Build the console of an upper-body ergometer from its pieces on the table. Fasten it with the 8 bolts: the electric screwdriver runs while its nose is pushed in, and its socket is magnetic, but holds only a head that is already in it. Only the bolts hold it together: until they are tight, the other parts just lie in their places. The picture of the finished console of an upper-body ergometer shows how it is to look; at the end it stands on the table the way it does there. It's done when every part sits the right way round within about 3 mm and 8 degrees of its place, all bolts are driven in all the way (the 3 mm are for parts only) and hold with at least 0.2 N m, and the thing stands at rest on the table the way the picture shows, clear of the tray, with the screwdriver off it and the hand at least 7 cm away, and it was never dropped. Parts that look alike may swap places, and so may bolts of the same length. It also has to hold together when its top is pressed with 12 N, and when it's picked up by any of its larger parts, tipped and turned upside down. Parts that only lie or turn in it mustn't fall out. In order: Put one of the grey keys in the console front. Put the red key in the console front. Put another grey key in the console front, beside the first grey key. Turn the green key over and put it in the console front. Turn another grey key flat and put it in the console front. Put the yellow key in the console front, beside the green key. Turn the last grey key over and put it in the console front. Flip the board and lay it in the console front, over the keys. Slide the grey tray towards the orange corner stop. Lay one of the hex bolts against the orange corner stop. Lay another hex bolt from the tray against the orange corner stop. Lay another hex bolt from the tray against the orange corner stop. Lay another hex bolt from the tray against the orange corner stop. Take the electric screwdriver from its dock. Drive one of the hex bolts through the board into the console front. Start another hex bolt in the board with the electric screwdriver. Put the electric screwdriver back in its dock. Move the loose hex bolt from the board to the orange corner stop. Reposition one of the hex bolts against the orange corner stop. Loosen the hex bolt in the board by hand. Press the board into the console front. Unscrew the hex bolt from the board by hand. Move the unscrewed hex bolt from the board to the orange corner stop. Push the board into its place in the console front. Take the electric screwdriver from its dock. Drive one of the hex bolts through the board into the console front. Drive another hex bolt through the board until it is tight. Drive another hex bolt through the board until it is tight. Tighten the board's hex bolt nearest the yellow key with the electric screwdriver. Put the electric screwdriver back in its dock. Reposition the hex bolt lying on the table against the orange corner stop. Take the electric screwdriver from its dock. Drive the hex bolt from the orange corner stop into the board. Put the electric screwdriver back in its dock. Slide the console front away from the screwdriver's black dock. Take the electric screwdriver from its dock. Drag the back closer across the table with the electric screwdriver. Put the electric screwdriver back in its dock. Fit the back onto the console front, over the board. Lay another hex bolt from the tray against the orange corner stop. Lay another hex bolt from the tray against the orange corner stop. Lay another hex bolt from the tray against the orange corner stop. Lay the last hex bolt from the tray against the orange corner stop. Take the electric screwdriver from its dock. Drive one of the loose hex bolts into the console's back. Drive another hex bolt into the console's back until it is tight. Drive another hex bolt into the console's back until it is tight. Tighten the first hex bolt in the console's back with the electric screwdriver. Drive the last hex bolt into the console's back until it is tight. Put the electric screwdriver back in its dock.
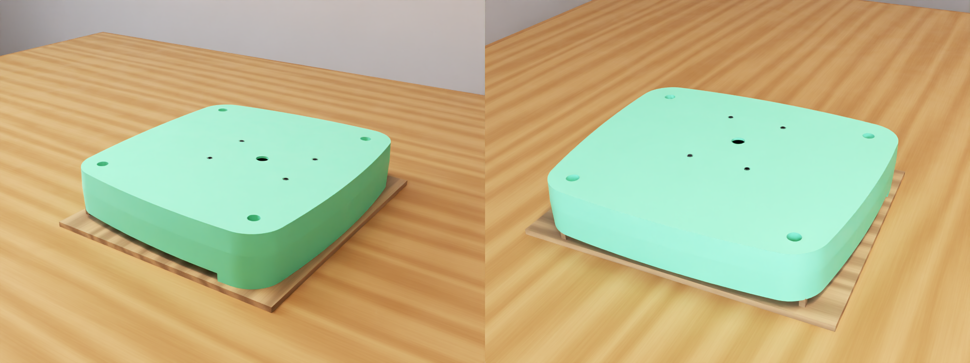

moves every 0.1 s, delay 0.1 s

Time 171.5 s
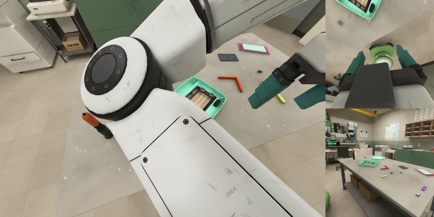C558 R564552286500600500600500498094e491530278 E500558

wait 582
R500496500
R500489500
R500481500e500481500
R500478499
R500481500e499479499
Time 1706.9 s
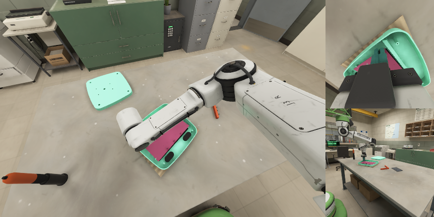C556 R470644295499600499458500591005e550557313 E480556

R501501501501444500500e487475506
R501501501501444499500
R501501501500444499500
R501501501500444500500e487479502
R501501501500444500500
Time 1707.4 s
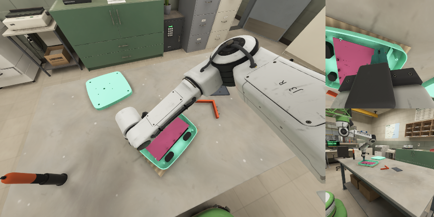C556 R470643295499600499400499503005e542541316 E480556

R501501501500444500500
R501501501500444500500e486480499
R500501501500444500500e491489499
R500501501500444499500e495495499
R500501501500445500500e500502500
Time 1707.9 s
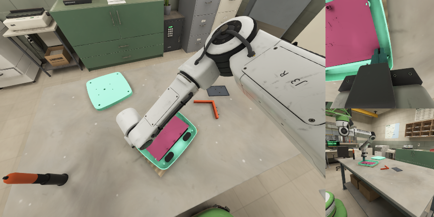C556 R471644295500600499444499417005e537535316 E480556

R500501501500449500500e500501500
R500501500500468500500
hold
hold
hold
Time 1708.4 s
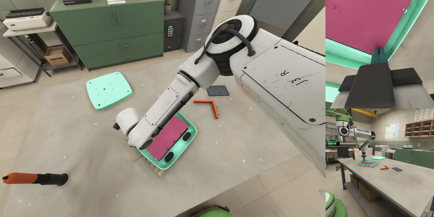C556 R471644295500600499489499401005e537535316 E480556

hold
hold
hold
hold
hold
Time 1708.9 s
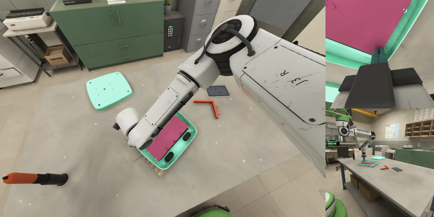C556 R471644295500600499489499401005e537535316 E480556

R500501500500500500514
R500501500500500500506
hold
hold
hold
